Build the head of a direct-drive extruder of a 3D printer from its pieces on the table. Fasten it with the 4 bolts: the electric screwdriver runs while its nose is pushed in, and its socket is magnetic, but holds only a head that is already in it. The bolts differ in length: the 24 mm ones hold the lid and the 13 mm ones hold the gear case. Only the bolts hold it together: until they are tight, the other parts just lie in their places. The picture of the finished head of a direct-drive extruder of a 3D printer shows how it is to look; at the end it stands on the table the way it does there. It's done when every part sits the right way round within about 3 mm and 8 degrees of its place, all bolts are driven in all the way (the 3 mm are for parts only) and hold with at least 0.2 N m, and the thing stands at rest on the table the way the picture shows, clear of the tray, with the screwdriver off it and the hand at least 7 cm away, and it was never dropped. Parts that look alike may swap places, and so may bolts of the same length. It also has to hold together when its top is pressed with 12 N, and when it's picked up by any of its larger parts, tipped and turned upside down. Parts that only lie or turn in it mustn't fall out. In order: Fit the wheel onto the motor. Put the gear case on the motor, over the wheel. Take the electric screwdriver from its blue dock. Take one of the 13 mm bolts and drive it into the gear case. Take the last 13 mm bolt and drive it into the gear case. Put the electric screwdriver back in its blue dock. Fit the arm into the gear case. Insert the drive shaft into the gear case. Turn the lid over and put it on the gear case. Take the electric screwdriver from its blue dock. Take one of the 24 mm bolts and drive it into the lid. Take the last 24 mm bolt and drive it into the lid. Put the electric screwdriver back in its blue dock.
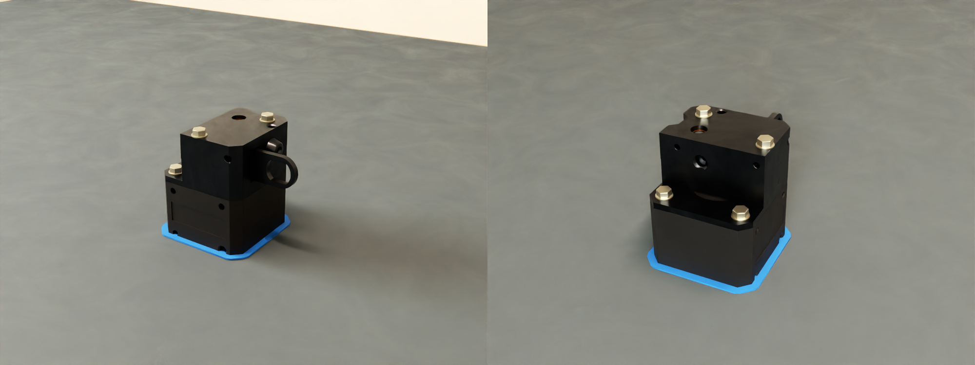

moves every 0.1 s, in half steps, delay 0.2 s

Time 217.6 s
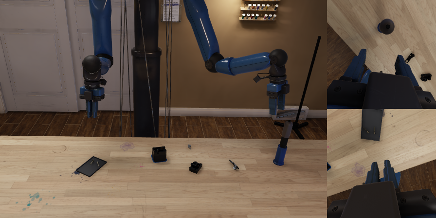C529 R427673542497598479402501519014e426639631 L628658541514598484429498429062e565628603

hold
hold
hold
hold
hold
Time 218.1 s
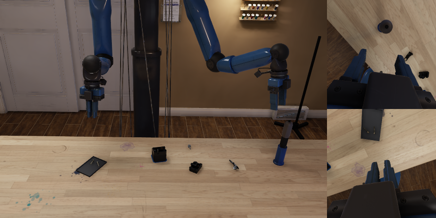C529 R426673542497598479402501519014e426639631 L628654541513598484429498429062e567627602

hold
B499506500
B498517500
B496528500
B495536501
B494541501
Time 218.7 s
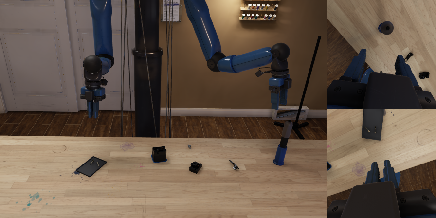C529 R428673543497598479402501519014e429639631 L630653542514598484429499429062e570627602

B495542501
B495538500
B496532500
B497523500
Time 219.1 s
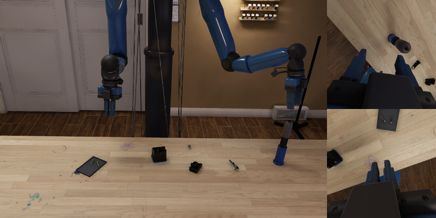C529 R448672545496598479402500518014e446639634 L649654545513598484429498429062e587627605

B498512500
hold
hold
hold
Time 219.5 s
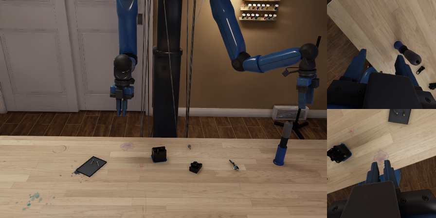C529 R458673547496598479402500518014e457639635 L660654547513598484429498429062e598627607

hold
hold
hold
hold
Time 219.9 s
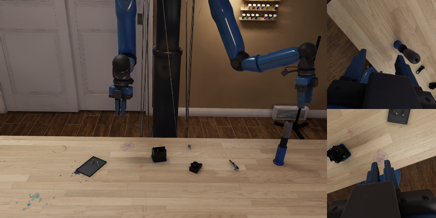C529 R457673547497598479402501518014e457639635 L658654547514598484429499429062e598627607

hold
hold
hold
hold
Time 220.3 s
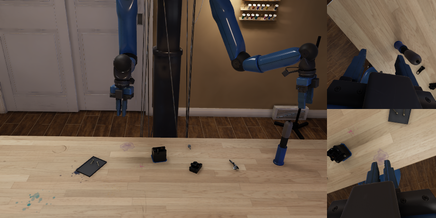C529 R458673547497598479402501518014e457639635 L659654547513598484429498429062e598627607

hold
hold
hold
hold
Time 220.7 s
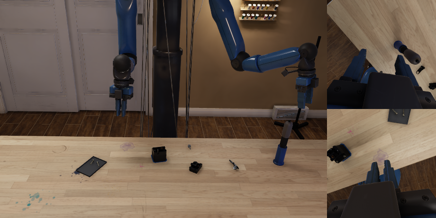C529 R458673547497598479402501518014e457639635 L659654547513598484429498429062e598627607

hold
hold
hold
hold
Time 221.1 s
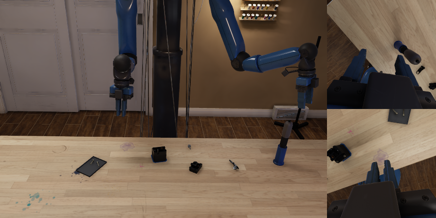C529 R458673547497598479402501518014e457639635 L659654547513598484429498429062e598627607

hold
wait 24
L496500501500504498503
L487498498499512496500
L477498496499524494497
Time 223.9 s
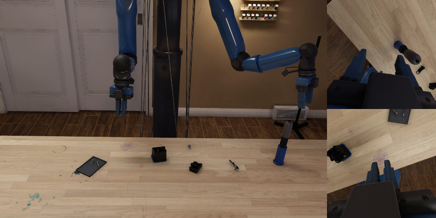C529 R458673547497598479402501518014e457639635 L659654547514598484429499429062e598627607

L462500494498538490500
L450502492500550486494
L443500488499556482500
L441498486499558482500
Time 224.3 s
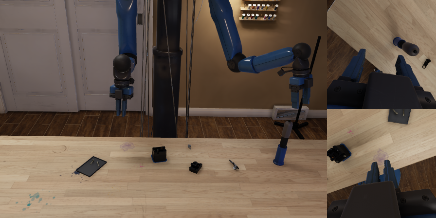C529 R458673547497598479402501518014e457639635 L653654546516597480415503447060e594629609

L441498486501558484500
L441498486501558484495
L441498488501558482500
L441500490503558481500
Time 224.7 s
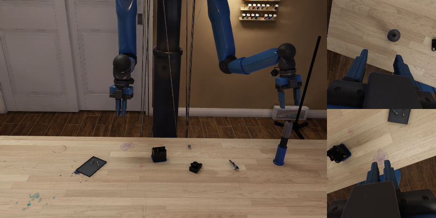C529 R458673547497598479402501518014e457639635 L640654542519594473402516489051e585633614

L441502490503558483500
L441506488505558483495
L447514489507558484500
L451526488510558486500
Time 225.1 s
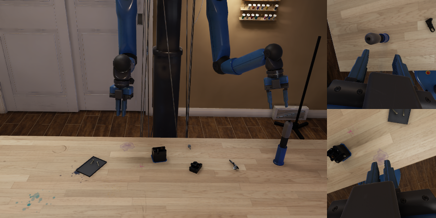C529 R458673547497598479402501518014e457639635 L627654540518593467410529533046e578636618

L457538487512558488500
L459546487516558489495
L461548488517558491500
L461548488515558491500
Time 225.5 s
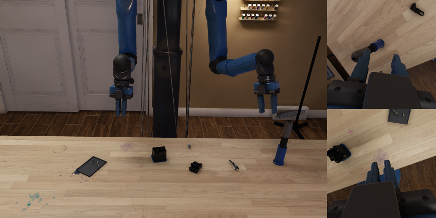C529 R458673547497598479402501518014e457639635 L616661537513594468437533571041e574637621

L461548488515558491500
L461548488515558491495
L464548490513558494500
L464546490513560494500
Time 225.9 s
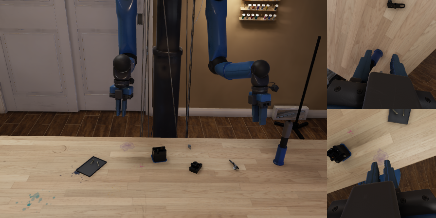C529 R458673547497598479402501518014e457639635 L608672534507597475477526594036e573637619

L461546486513560494500
L461546484513558496497
L461546486514558498500
L461546488512560498500
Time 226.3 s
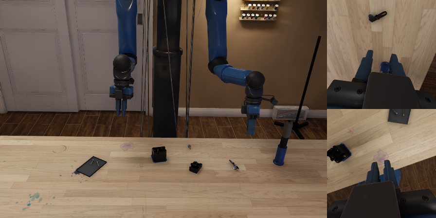C529 R458673547497598479402501518014e457639635 L599682531502599484523515596033e572636616

L462548490514560500500
L461546488514558502500
L461546488515558504500
L466550492515554504500
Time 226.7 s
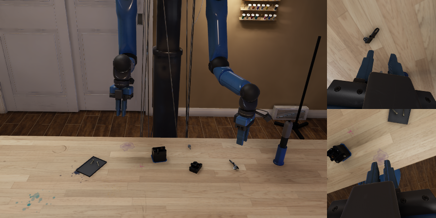C529 R458673547497598479402501518014e457639635 L590693528498600495563505577033e572634610

L473554495513544504500
L481552497509528503500
L490542500504512501500
L498528500
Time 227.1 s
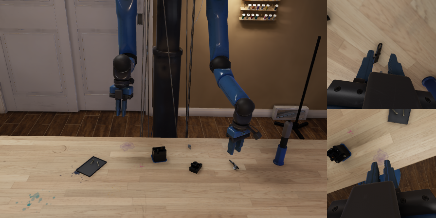C529 R458673547497598479402501518014e457639635 L583705526496600507587500549033e572630600

L500512502
L500502502
L500500500
hold
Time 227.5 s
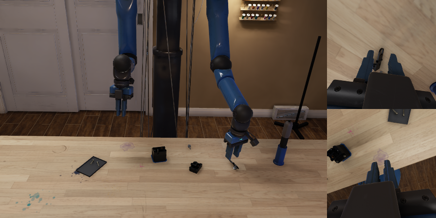C529 R458673547497598479402501518014e457639635 L583710526496600508588500547033e572629597

hold
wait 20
L500504500500502500497
L500514502
L498522502500500500504
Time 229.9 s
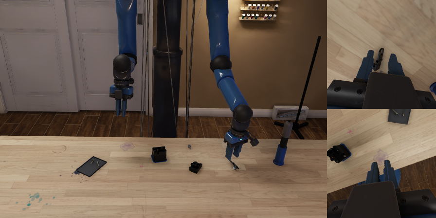C529 R458673547497598479402501518014e457639635 L583710526496600508588500547033e572629597

L498526502
L500526500500502500500
L500522502
L500514502
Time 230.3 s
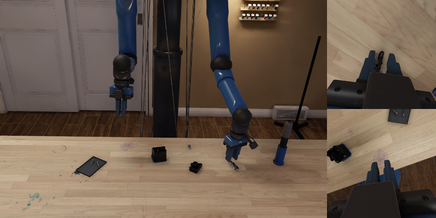C529 R458673547497598479402501518014e457639635 L582715526496600508589500546027e572628595

L500506502
hold
L500500500500500500473
hold
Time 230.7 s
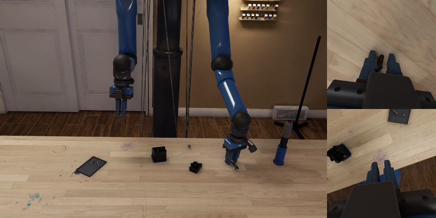C529 R458673547497598479402501518014e457639635 L583718527496600508589500546027e572627594

hold
hold
hold
hold
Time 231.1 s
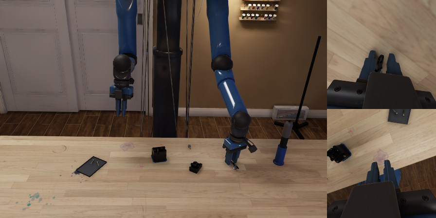C529 R458673547497598479402501518014e457639635 L583718527496600508589500546021e572627594

hold
hold
hold
hold
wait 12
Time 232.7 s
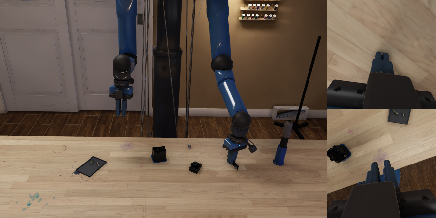C529 R458673547497598479402501518014e457639635 L583718527496600508589500546003e572627594

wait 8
L500492500
L500476502
L498460502498498500500
L496446503
L484444499498486498500
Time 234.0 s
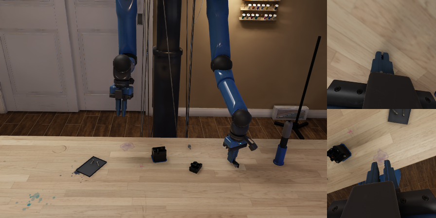C529 R458673547497598479402501518014e457639635 L583715527496600508589500546003e572628595

L465458496493462495500
L450472494489448494500
L444476493489442496500
L444478493490440500500
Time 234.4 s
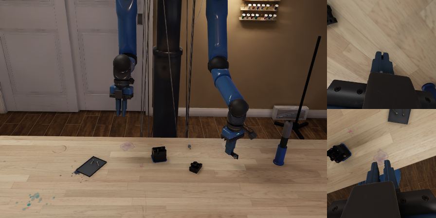C529 R458673547497598479402501518014e457639635 L577704526497600503578501562003e570631602

L444480495488440502500
L444480493488440502500
L442480494490440504500
L442478494491440508500
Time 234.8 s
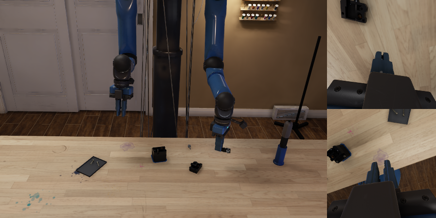C529 R458673547497598479402501518014e457639635 L565700525499600493543507590003e565634608

L442480496492440510500
L444480495492440510500
L444478493492440510500
L444480493494440511500
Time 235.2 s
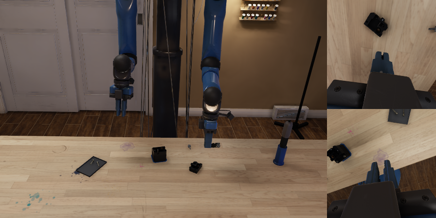C529 R458673547497598479402501518014e457639635 L552695523499599486498514599003e562635611

L442488496496440513500
L440494496498440514500
L441502498500440514500
L443506498502442512500
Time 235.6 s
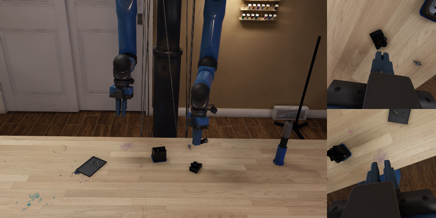C529 R458673547497598479402501518014e457639635 L540692522498598481453516587003e559635611

L443504498504440511500
L441504498504440511500
L441506498504440510500
L441506498506440509500
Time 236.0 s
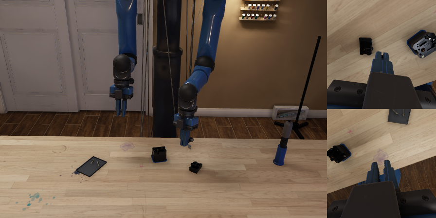C529 R458673547497598479402501518014e457639635 L526693521498598482418509557003e554633608

L441502498506440509500
L443502500505440507500
L445502499505440505500
L449506499507442503500
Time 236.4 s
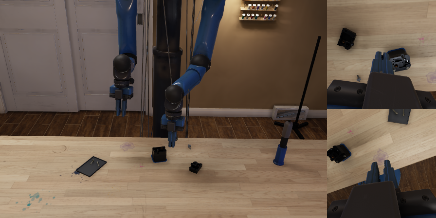C529 R458673547497598479402501518014e457639635 L513694521499599485401502514003e548630602

L455514500506450501500
L469522499504466499500
L486528500502484500500
L498524500
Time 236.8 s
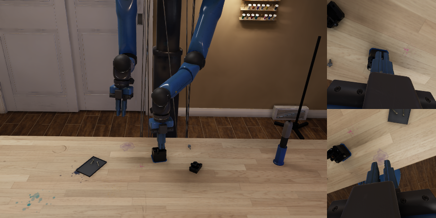C529 R458673547497598479402501518014e457639635 L503697521503599490403501475003e540624595

L500512500
hold
hold
hold
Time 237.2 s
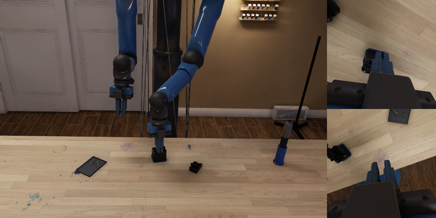C529 R458673547497598479402501518014e457639635 L502701520504599491404501471003e538622592

hold
hold
hold
hold
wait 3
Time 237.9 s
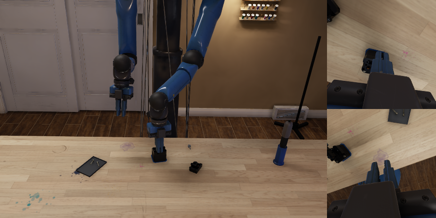C529 R458673547497598479402501518014e457639635 L502701520504599491404501471003e538622593

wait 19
L500502502
L498506502
hold
L500500500
L502502500
hold
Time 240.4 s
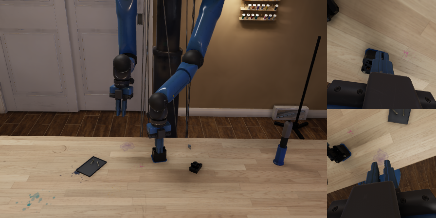C529 R458673547497598479402501518014e457639635 L501702521504599491404501471003e538622592

L500500498
L500502498
hold
L500502498
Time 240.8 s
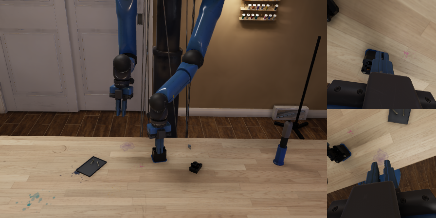C529 R458673547497598479402501518014e457639635 L502702521504600491404501471003e538622592

L500502500
L500504500
L500506500
L500506500
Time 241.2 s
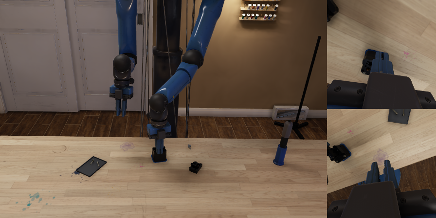C529 R458673547497598479402501518014e457639635 L502703521504600491404501471003e537621592

L500506502
L500508502
L500508500
L500508500
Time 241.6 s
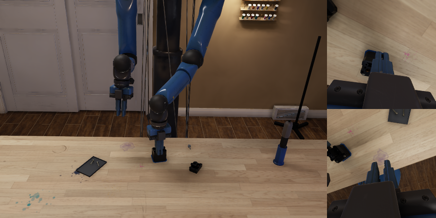C529 R458673547497598479402501518014e457639635 L502704521504599491404501471003e537621592

L500508500
L500508500
L500508500
L500506500
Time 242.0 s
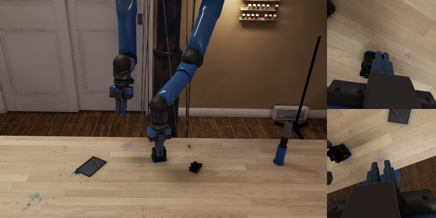C529 R458673547497598479402501518014e457639635 L502706521504599491404501471003e537620591

L500504500
L500504500
hold
hold
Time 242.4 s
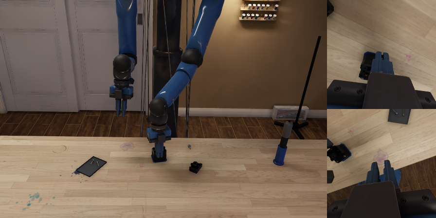C529 R458673547497598479402501518014e457639635 L502707521504600491404501471003e536620590

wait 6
L500502500500500500515
L500502500500500500511
hold
hold
